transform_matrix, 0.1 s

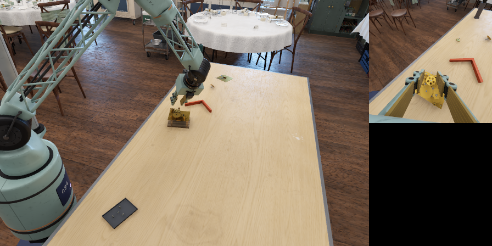R 672 437 135, -23 55 -80, 97 18 -16, 42. Base. Camera 575 -757 867, 9 80 -59, 99 -10 2
matrix: -0.059 0.970 -0.234 0.672 0.817 0.182 0.547 0.437 0.573 -0.159 -0.804 0.135; gripper: 0.042
base: 0.000 0.000 0.000

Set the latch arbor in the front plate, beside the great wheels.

matrix: -0.127 0.977 -0.174 0.668 0.908 0.185 0.376 0.446 0.400 -0.111 -0.910 0.165; gripper: 0.012
